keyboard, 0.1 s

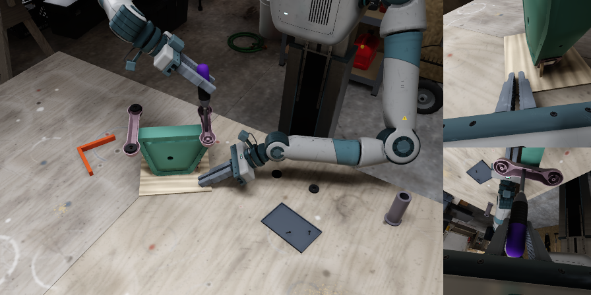R -31 638 896, 74 68 0, -7 8 99, 33. L -55 954 827, -85 53 -6, -6 0 100, 8. Base. Camera 976, 0 70 72, 100 0 0

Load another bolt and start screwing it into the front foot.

R> x33
